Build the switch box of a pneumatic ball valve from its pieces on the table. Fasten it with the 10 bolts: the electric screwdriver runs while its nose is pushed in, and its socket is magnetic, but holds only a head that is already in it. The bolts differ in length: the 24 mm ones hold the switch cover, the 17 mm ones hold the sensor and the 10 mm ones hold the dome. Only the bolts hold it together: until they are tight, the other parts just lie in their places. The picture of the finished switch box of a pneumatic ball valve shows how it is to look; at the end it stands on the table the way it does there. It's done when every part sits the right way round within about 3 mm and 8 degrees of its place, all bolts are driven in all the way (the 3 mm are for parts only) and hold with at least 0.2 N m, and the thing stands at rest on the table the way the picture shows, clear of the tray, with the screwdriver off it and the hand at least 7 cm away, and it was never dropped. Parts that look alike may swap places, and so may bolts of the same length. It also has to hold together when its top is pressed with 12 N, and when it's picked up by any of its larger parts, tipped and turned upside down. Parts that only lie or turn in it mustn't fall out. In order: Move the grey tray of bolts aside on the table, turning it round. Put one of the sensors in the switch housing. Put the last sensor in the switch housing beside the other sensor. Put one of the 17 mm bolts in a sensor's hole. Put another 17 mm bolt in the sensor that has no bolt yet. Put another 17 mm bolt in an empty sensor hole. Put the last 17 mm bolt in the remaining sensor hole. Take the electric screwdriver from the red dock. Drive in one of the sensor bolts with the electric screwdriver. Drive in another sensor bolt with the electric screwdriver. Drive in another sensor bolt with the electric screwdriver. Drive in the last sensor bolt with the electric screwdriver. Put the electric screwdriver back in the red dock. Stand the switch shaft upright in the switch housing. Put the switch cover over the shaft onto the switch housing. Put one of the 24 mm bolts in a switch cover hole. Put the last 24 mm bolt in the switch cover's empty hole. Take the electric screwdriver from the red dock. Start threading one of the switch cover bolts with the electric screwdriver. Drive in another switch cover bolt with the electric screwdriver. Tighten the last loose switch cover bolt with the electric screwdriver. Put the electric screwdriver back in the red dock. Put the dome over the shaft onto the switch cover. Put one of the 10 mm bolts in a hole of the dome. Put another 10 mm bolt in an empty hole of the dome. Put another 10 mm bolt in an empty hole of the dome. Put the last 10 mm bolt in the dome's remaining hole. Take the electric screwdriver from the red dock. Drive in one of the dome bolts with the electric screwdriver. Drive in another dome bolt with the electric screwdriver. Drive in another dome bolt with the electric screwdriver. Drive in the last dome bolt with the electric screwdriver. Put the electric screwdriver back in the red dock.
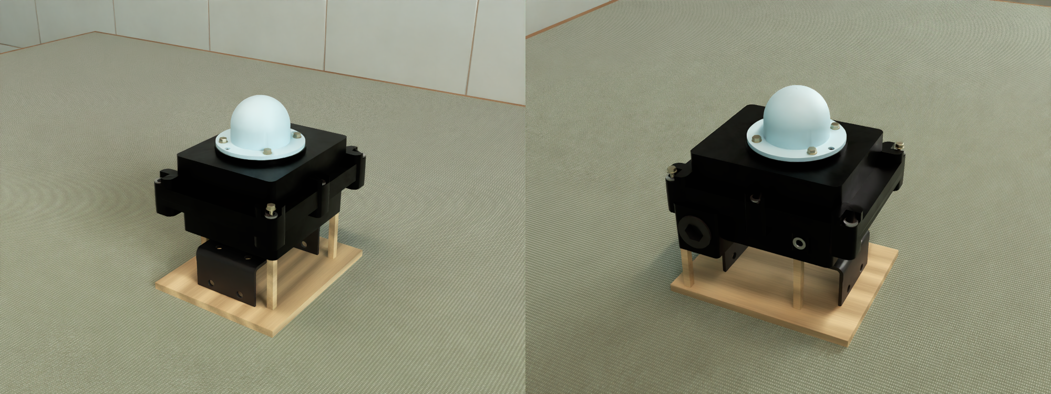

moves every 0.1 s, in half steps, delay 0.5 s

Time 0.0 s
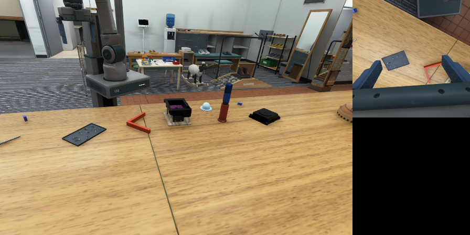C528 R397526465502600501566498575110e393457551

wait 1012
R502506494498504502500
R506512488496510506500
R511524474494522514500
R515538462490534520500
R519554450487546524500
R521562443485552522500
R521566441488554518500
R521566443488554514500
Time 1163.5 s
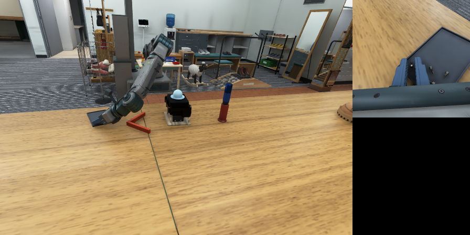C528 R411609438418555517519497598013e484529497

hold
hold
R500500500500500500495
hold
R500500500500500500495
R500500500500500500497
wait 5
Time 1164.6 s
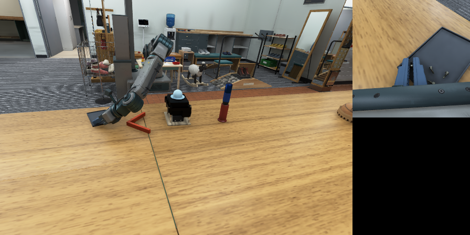C528 R411609438418555517519497598007e484529497

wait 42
R502498500
R504494500
R514484500502500496500
R526474501504500492500
R542462503508498484500
R556456509513498476500
R568452514515496468500
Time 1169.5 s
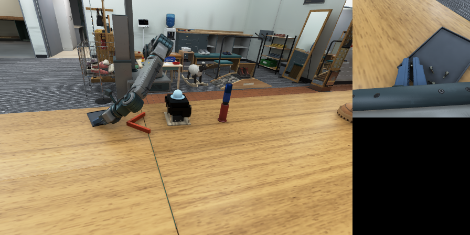C528 R411609438418555517519497598006e484529497

R580452516517496462500
R586456516519492458500
R588460516519490456500
R586466518517488454500
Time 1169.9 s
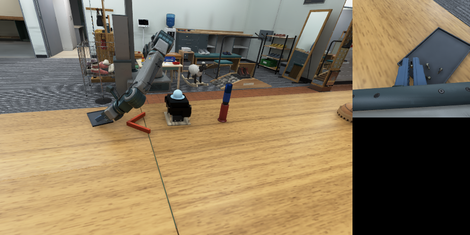C528 R418603439422560519517492598006e484520500

R586470518517486454500
R586474520515482454500
R588478518513480456500
R588478518509480456500
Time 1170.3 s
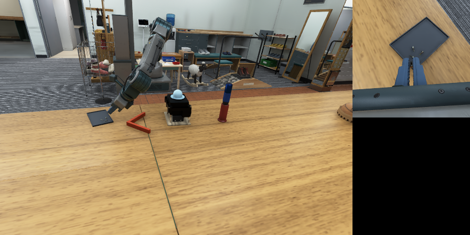C528 R433594442440576524508476597006e480507505

R586478518507480456500
R586480518507476456500
R588484516505474458500
R590484514503474458500
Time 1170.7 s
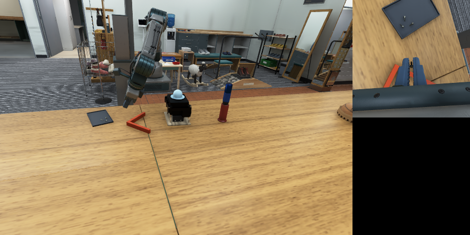C528 R453587446465590528485466593006e475498510

R588480516501472460500
R586480518499470460500
R586482518499470462500
R582484518497472464500
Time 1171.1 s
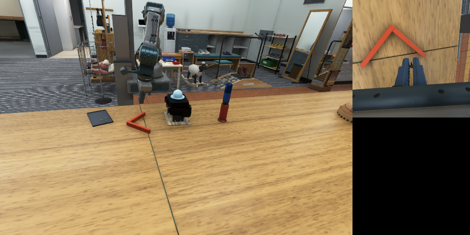C528 R470583449488595528460470587006e471492514

R572486516497474468500
R556488513497480476500
R536492507498486484500
R518496504498494492500
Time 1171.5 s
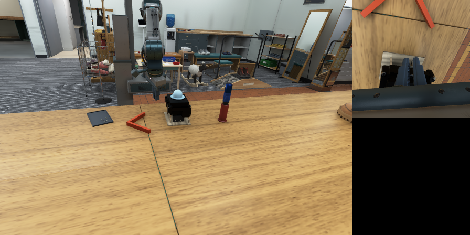C528 R487580452509596528437484576006e468489516

R506498502500498496500
hold
hold
hold
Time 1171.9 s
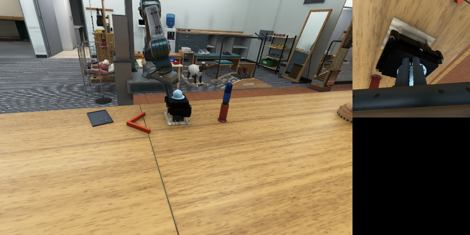C528 R498578455521594528425497566006e467487517

hold
hold
hold
hold
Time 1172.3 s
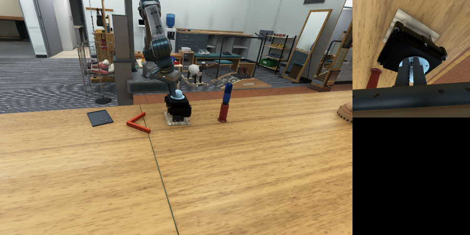C528 R500577455523593529424499565006e466487517

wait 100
R502502502
R504504504502500502500
R506506506504500504500
R506506506
R504508504502500502500
R500508502
R500508500
R500506500
R500506500
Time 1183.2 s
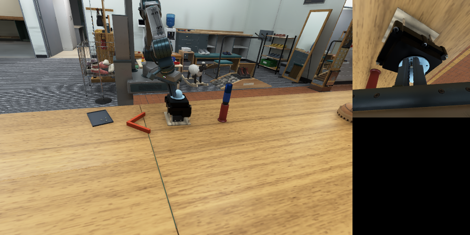C528 R500578456521593530424496565006e467488517

R500506500
R500506500
R500506500
R500506500
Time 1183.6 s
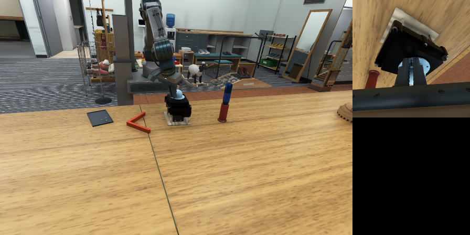C528 R501580456521593531424496565006e468489516

R500506500
hold
R500500500
hold
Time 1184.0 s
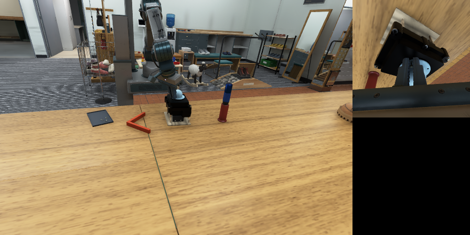C528 R501581456521593531424496565006e468489516

hold
hold
hold
hold
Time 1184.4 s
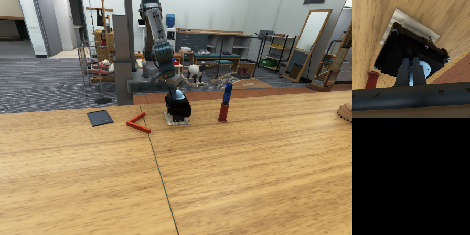C528 R501581456521593531424496565006e468489516

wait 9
R498502502
hold
hold
R500502500
hold
hold
hold
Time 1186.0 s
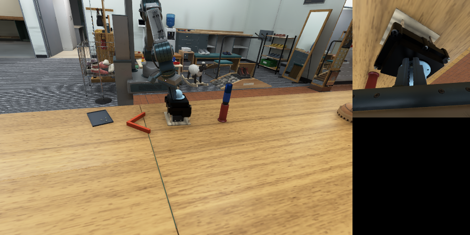C528 R500581456521593530424496565006e468489516

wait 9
R500502500500500500509
hold
hold
hold
hold
hold
hold
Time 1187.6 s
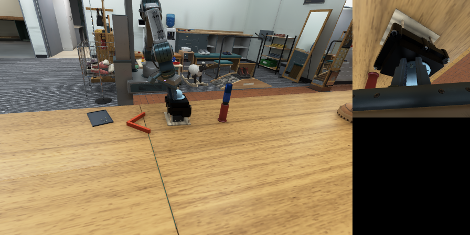C528 R500582456521593531424496565015e468489516

hold
hold
hold
hold
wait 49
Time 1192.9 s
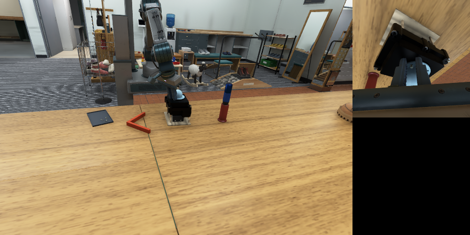C528 R500582456521593531424496565015e468489516

hold
hold
hold
hold
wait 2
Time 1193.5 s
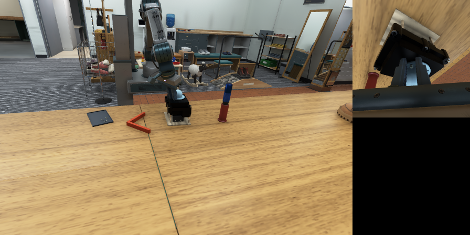C528 R500582456521593531424496565015e468489516

hold
R500498500
R500496500
R498492500
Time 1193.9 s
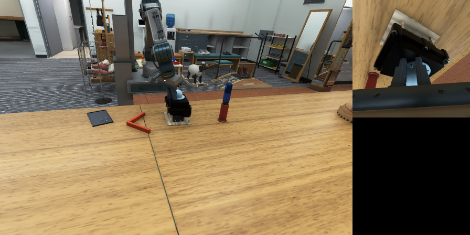C528 R500582456521593531424496565015e468489516

R494486498498500502500
R482486496494500506500
R466492493490502510500
R446500493482502516500
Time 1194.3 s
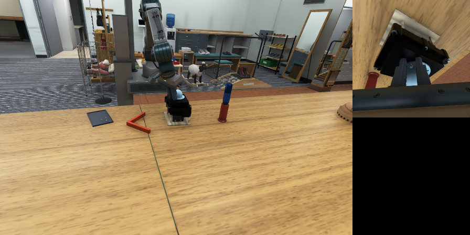C528 R500581456521593531424496565015e468489516

R428506490475502521500
R416514490469502527500
R410520488467504529500
R410522488467504529500
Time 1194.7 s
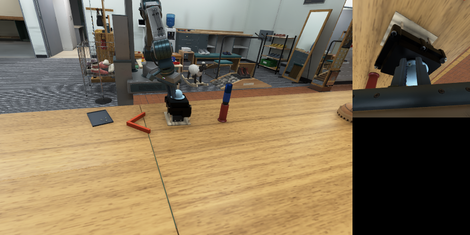C528 R497579455518595527424495565015e467487518

R410524488469504531500
R410526488469504531503
R410528488469504531500
R410528490467504531495
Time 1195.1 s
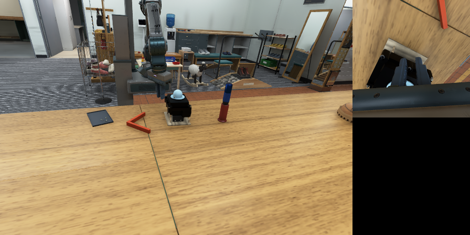C528 R481582453501600507426496568015e467480525

R412530490469504531500
R412532492469504531500
R410532492469504533500
R412536492471504533500
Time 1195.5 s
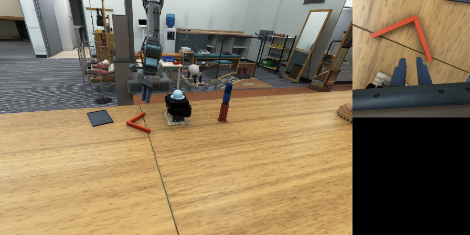C528 R461587451478596484430496571018e471477529

R416540488471504531500
R420544486473504529500
R430544488475502527500
R444540491479502524500
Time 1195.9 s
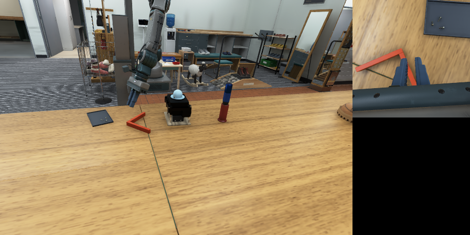C528 R443594449458584465432496574013e484481528

R462530493486502518500
R478520495492502510500
R490510500496500504500
R496504500
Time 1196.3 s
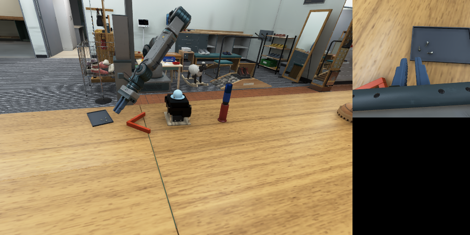C528 R428603448443567454435497576013e511506520

hold
hold
hold
hold
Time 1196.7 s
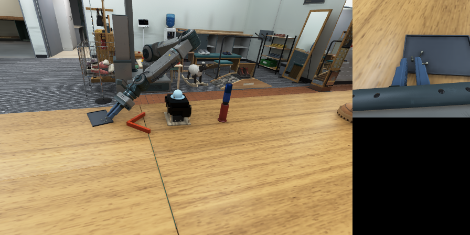C528 R424607447439562451435497576013e520524518

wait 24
R498500498500496502500
R494500498500494502500e498508496
R494502496500494500500
R492504496498496498500
R494506494
R492506494
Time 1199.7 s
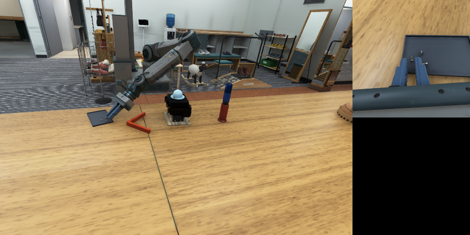C528 R424607447439561450435497576013e521525518

R492506494
R494506496
R496506498
R498506498
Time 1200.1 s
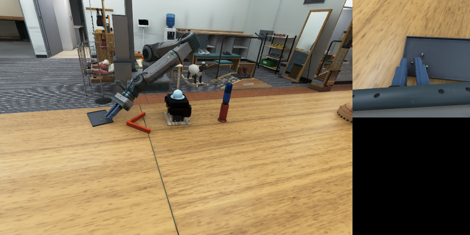C528 R422608446441561448432497574013e520527516

R498506498
R500506498
R500500500
hold
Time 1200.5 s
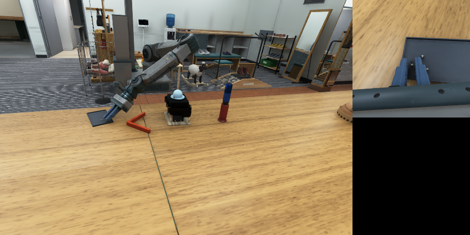C528 R421609445441561448432497574013e519528515

hold
hold
hold
hold
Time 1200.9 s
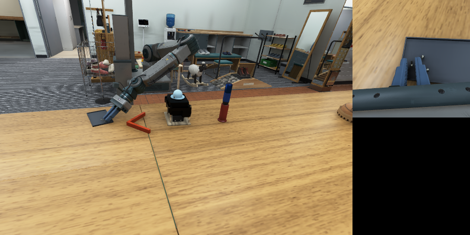C528 R421609445440561447432497574013e519529515

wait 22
R498500500
hold
R498500498
hold
hold
hold
hold
hold
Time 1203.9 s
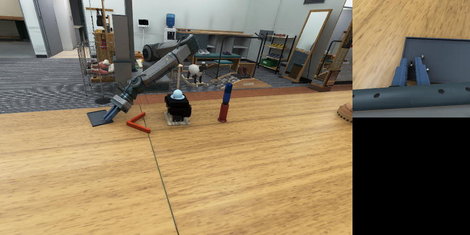C528 R421609444441561448432497574013e519529515

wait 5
R500500500500500500495
hold
R500500500500500500497
R500500500500500500497
hold
hold
hold
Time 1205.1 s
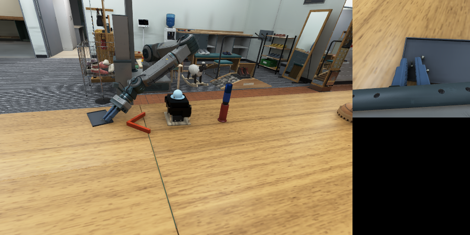C528 R421609444441561448432497574007e519529514

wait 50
R502498502
R504496504
R510486506
R518476508502504496500
R530466515502510488500
R542456519503516478500
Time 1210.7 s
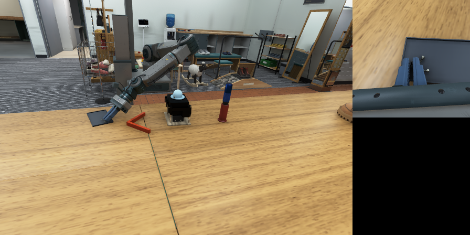C528 R421609445441561448432497574006e519529515

R559452523505522470500
R571450528505526462500
R579454528507530456500
R583456526507532454500
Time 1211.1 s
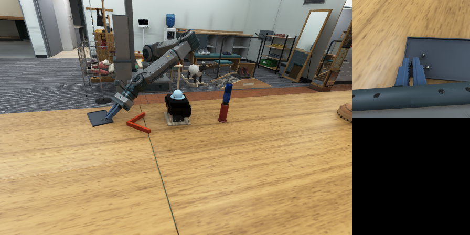C528 R424605446441563450435499576006e518519517

R587458524507534452500
R591464528507534452500
R589470526507532452500
R585476526507532452500
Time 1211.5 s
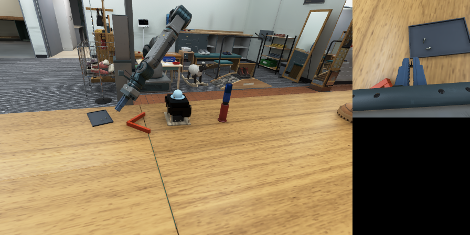C528 R440595452453580463453512587006e499489527

R583478524507534452500
R583476524507534450500
R585476524507534450500
R583478522507532452500
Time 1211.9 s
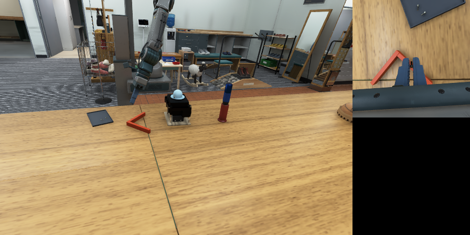C528 R455588457471592474476519595006e480475535

R585480524509532452500
R585482526507534452500
R579482526507532454500
R573484524505528460500
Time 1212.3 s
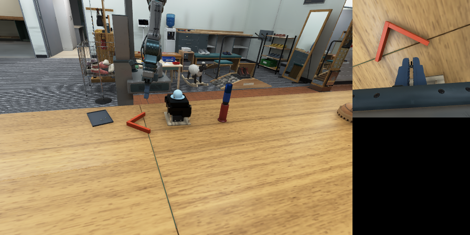C528 R474583463501598482509517598006e472470540

R556488517505520468500
R538492511505514478500
R520496506502508488500
R510498502
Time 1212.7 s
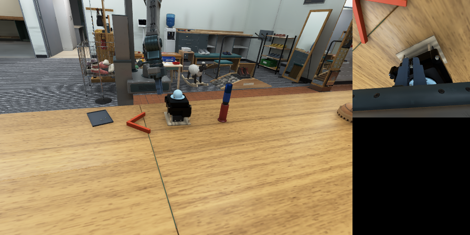C528 R490579468528595484534506594006e467468543

hold
hold
hold
hold
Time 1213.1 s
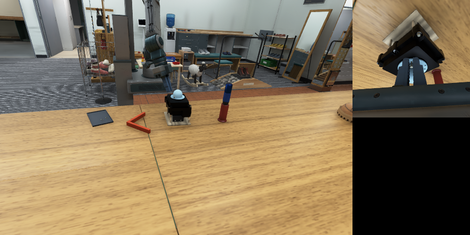C528 R497578470538591483543499590006e465467545

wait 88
R502502498
R506504498498500500500
R510504496496500502500
R508506498
R504508498
R502508500
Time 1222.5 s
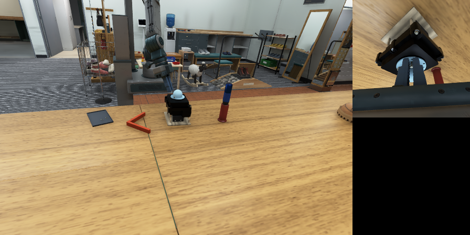C528 R497577470539590483543499590006e465467545

R502506500
R502506500
R500506500
R500506500
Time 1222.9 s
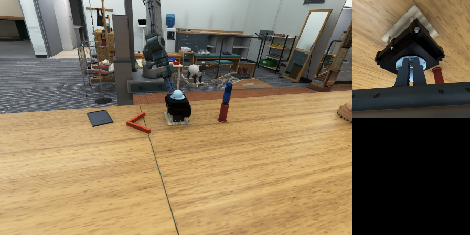C528 R499579469538591481543501590006e466467544

R500506500
R500506500
R500506500
R500506500
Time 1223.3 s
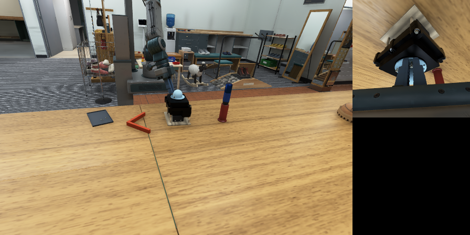C528 R499580469538591481543501590006e466468543

hold
hold
R500500500
hold
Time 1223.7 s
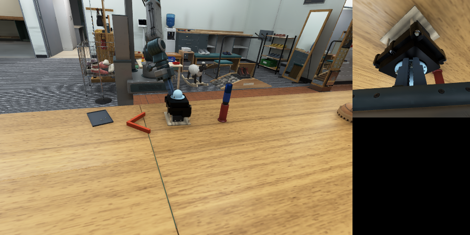C528 R499581469538590481543501590006e465468542

hold
hold
hold
hold
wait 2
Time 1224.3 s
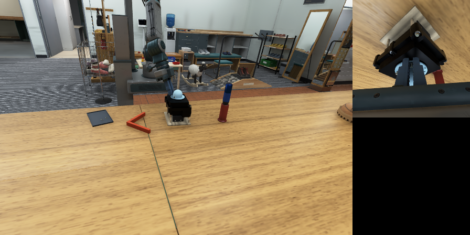C528 R499581469538590481543501590006e465468542

hold
hold
hold
hold
hold
hold
hold
R500502502
hold
hold
hold
R502502500
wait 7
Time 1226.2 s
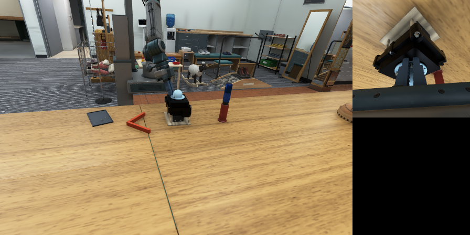C528 R499582469538590481543501590006e465468542

hold
hold
hold
hold
R502502500500500500509
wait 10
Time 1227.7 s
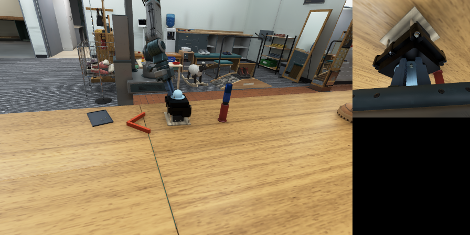C528 R499582469538591481543501590016e465468542

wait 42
R500500500
R500498500
R498494502
R496488502500502500500
R492484502500508500500
R486484500500518500500
R476486497498532500500
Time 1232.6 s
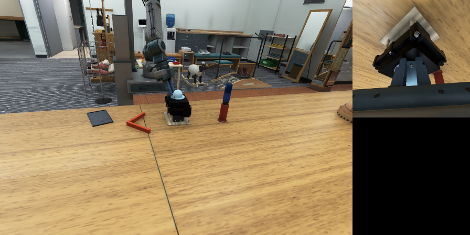C528 R499582469538591481543501590015e465468542

R468492495500546500500
R462496493500558498500
R460500493500564498500
R456502493498566500500
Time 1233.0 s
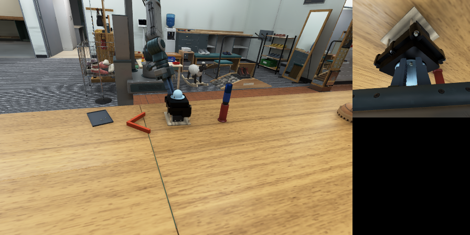C528 R498579470537591480546501589015e466467545

R458504493498566500500
R458506493500566498500
R458508493500568498500
R458510493500568500500
